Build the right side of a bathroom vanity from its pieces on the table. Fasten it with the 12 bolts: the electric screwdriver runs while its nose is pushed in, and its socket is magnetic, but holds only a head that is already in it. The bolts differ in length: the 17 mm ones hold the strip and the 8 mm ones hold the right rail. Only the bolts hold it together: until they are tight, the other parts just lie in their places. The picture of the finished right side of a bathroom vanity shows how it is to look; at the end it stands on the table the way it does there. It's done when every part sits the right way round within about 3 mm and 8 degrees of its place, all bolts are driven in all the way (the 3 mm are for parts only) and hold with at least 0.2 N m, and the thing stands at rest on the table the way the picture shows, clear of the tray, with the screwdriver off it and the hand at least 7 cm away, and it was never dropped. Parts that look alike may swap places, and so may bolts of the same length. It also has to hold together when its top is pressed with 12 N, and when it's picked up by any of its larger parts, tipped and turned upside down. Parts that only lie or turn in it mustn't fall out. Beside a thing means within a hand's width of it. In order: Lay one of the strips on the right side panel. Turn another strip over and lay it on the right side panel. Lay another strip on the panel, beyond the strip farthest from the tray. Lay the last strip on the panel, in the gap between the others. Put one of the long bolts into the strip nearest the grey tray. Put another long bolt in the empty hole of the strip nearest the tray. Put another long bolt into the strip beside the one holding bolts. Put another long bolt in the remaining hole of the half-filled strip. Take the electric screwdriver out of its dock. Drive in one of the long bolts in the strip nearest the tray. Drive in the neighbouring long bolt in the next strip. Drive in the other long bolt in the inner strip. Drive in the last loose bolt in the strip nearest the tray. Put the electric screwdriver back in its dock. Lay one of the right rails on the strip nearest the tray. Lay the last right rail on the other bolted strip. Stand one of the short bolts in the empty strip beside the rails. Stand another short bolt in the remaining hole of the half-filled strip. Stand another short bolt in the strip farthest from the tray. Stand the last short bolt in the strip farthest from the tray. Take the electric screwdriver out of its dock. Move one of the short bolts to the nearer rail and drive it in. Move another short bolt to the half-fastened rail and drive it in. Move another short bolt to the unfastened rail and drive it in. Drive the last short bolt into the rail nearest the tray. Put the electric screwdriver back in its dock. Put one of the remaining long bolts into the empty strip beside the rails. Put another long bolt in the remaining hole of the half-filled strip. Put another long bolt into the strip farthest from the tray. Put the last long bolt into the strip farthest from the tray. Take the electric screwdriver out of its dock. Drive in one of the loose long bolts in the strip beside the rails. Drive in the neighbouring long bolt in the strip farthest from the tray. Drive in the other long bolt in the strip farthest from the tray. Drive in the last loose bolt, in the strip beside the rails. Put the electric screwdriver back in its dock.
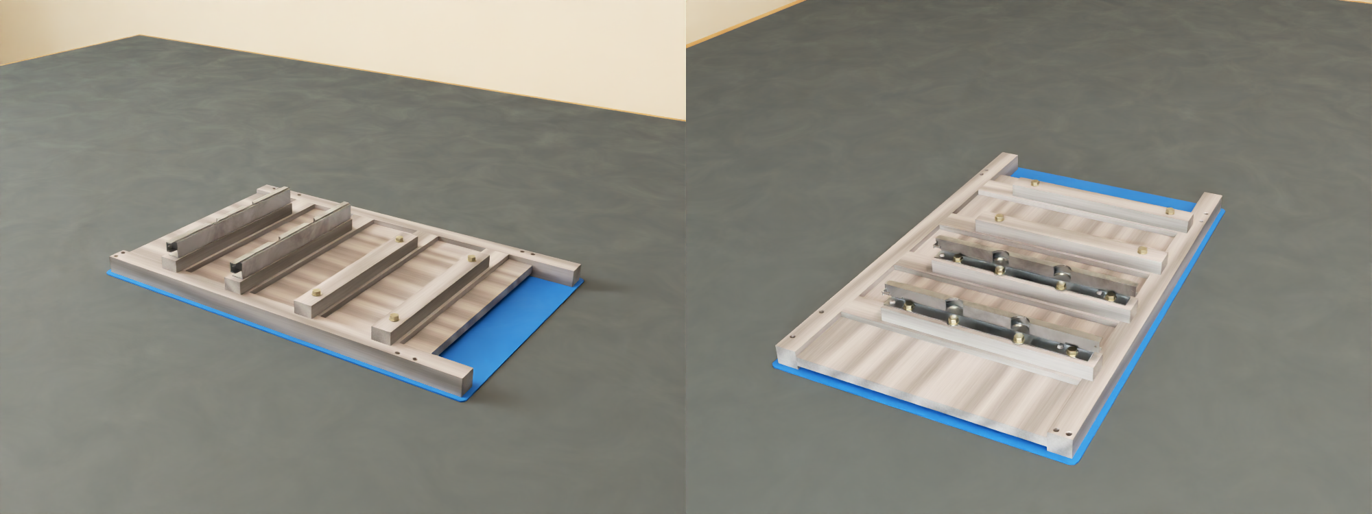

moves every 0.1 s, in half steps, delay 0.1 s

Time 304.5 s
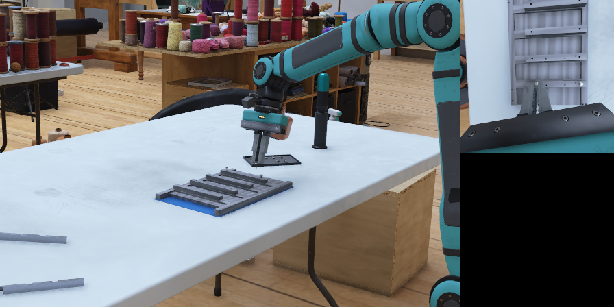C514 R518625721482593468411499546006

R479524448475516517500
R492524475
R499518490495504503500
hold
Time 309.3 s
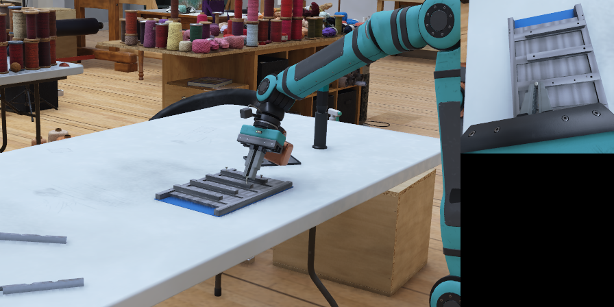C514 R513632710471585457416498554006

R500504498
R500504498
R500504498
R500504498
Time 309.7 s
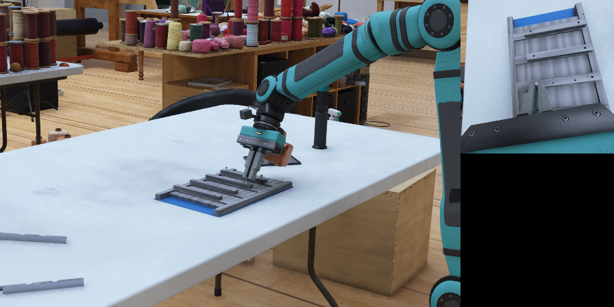C514 R513633710471585457416498554006

R502504498
hold
hold
hold
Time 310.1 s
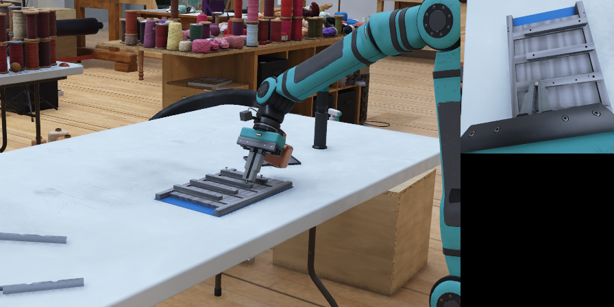C514 R513633710471585457416498554006

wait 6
R500498498500500500514
R500498498500500500505
hold
hold
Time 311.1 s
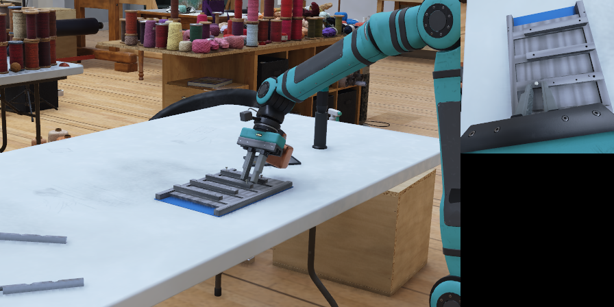C514 R513634710471585457416498554011

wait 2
R500496500
R500490500500500500504
R502480498500500500503
R502472498
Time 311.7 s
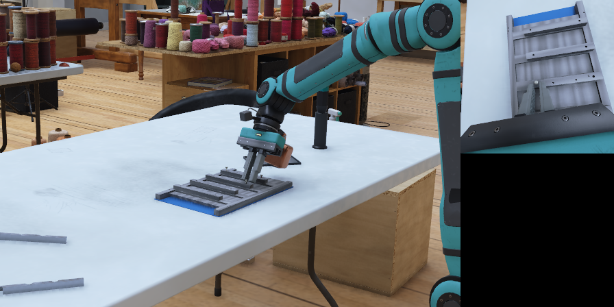C514 R513633710471585457416498554012

R503468496
R500470498
R500476498
R500484498
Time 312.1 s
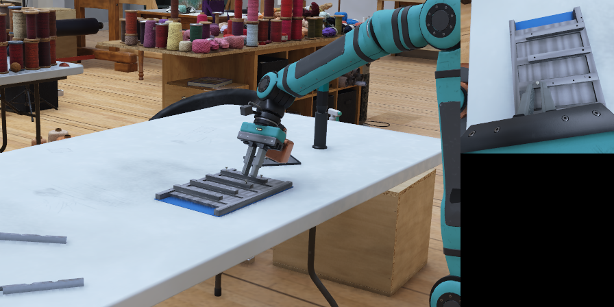C514 R513629710471585457416498554014

R500490498500500500504
hold
R500496498500500500497
hold
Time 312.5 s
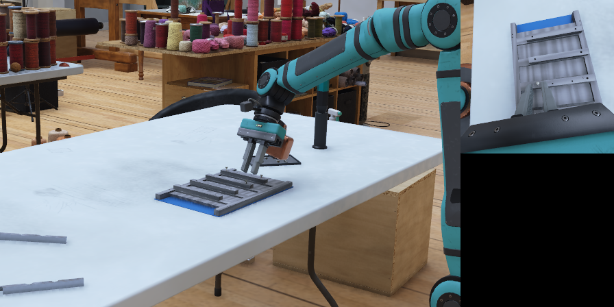C514 R513628710471585457416498554018

hold
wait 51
R503488505504498499500
R506474513507496497500
R512472540520488489500
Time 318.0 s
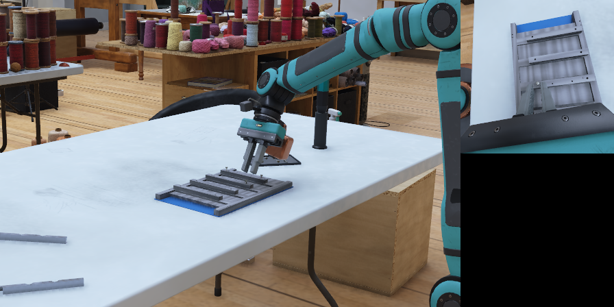C514 R513627710471586457416498554015

R520484572533478481500
R527500607550468473500
R531512632561460471500
R535514647571456470500
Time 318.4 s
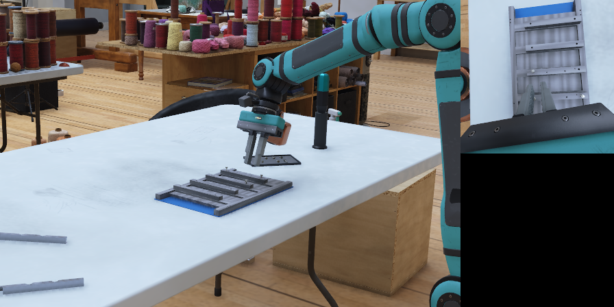C514 R516625719481593468411498545015

R538514655577454473503
R537512659580454477500
R535510661582454482496
R531508662583454488500
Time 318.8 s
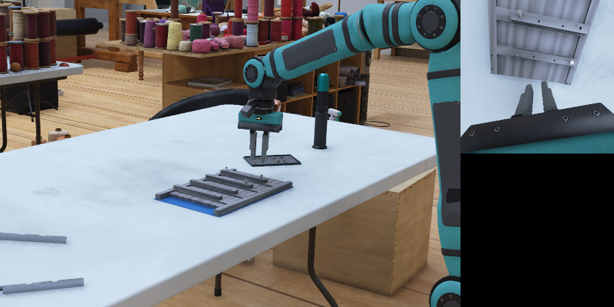C514 R521628743499600503403498522018

R529504662584454492500
R525502657583454498500
R523498649580456504500
R518502628570460506500
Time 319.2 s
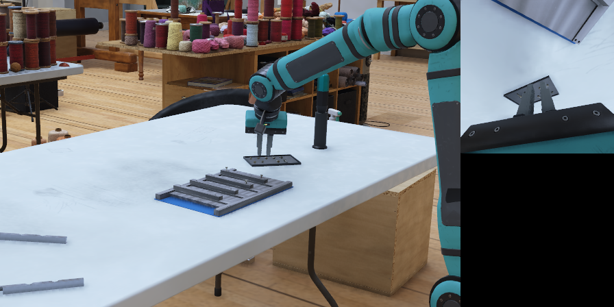C514 R526629769498589545400499497013

R513508601555468508500
R507514576546474507500
R504522553533480507500
R501530533521486505500
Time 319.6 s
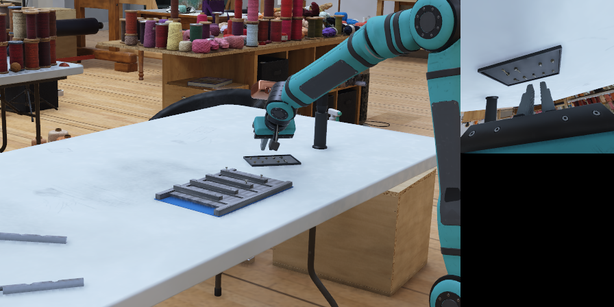C514 R528630788485569571402500479013

R502530516512490504500
hold
hold
hold
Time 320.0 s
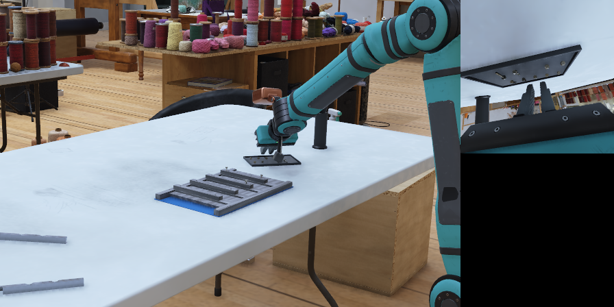C514 R528635792478562576404500473013

hold
R500498498
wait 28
R501500496
R501506496
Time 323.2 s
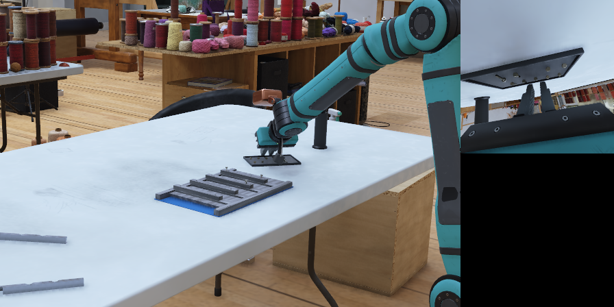C514 R528635792478561576404500472013

R501510494
R501510496
R501506496
hold
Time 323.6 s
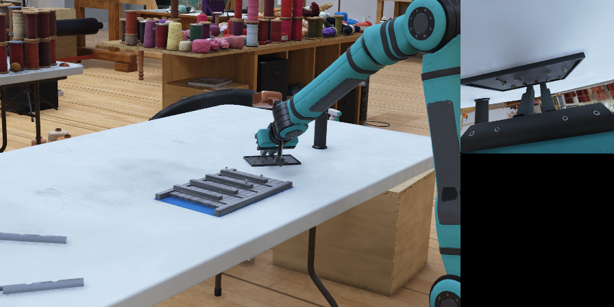C514 R528637792478561576404500472013

hold
hold
R500498498500500500487
hold
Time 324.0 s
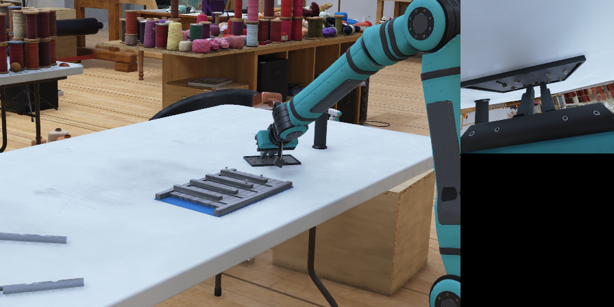C514 R528637792478561576404500472013

hold
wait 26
R500496498
R499482494498502500500
R497466492496504499500
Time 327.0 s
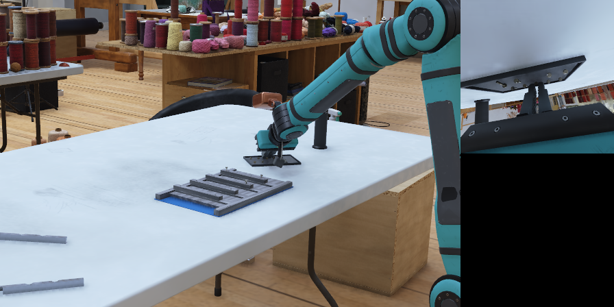C514 R528637792478561576404500472006

R493458481488510498500
R486462470481514495500
R480472459473518494500
R474478446465522493500
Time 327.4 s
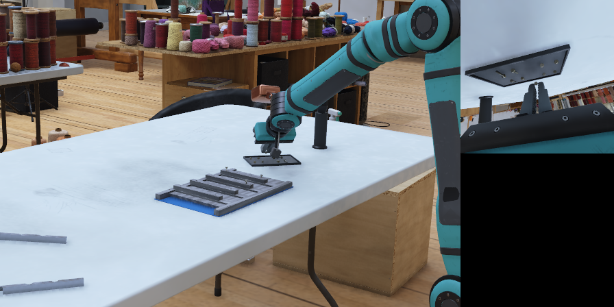C514 R527632789483567573403500478006

R465484424451532493500
R452486402436540495500
R444490385424546497500
R435490375419548502500
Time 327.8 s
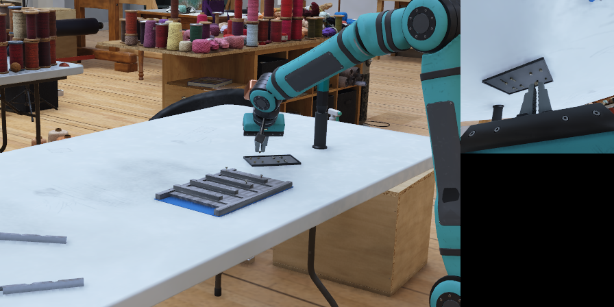C514 R522630778497584555400499495006

R432488371416548508500
R430484370417550512500
R428480372418550518500
R425478376420550523500
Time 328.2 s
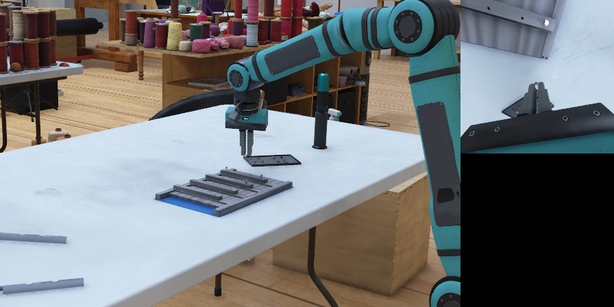C514 R512629758502599514402499522006

R425476378423550529500
R424478384427550532500
R429486393434546535500
R438498410445540532500
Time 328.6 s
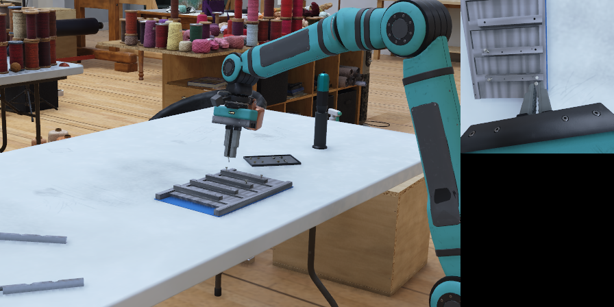C514 R500626739486596475412500547006

R459516437460530524500
R477524464
R490522484
hold
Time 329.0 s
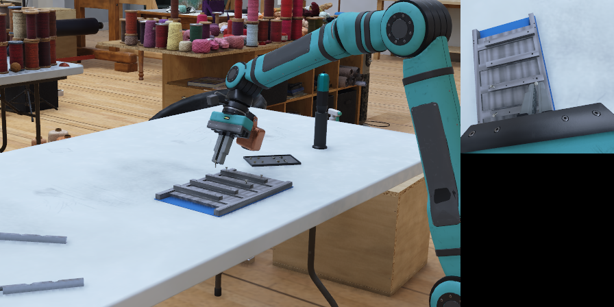C514 R493628729470586459420501560006

hold
hold
hold
hold
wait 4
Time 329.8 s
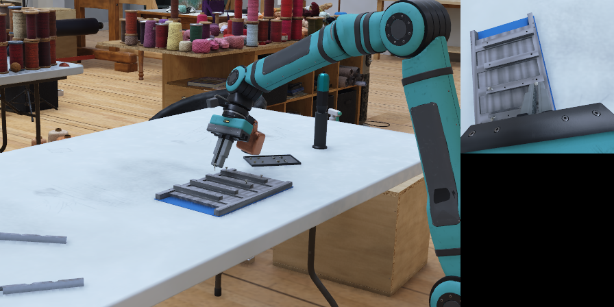C514 R493629729470586459420501561006

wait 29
R501498496
R499500494
R495502491
R494504489
R494506489
R494506487
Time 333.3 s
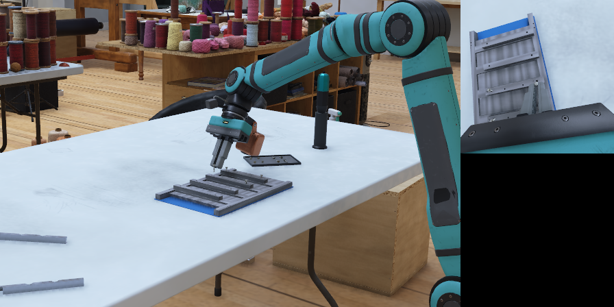C514 R492630728470586459420501561006

R496504489
R497504492
hold
R500502498
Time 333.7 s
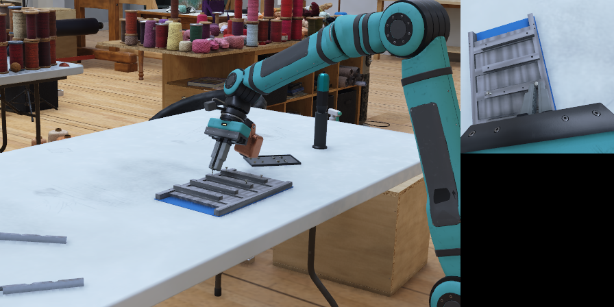C514 R491631727470586459420501561006

R500502498
hold
R500502498
hold
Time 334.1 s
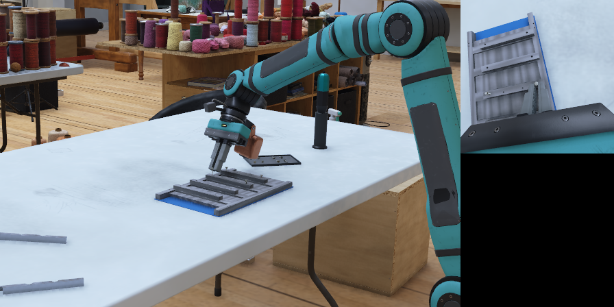C514 R491632727470586459420501561006

R500502498
R500504498
R500504498
R500506498
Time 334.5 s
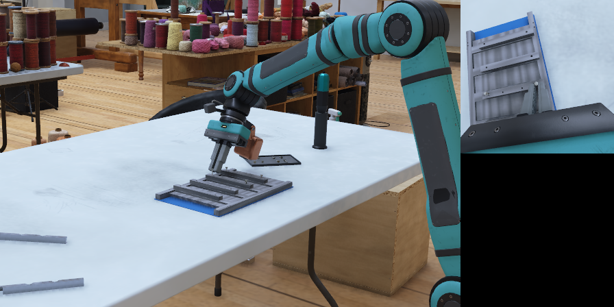C514 R491633727470586459420501561006

hold
hold
hold
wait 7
R500498498500500502514
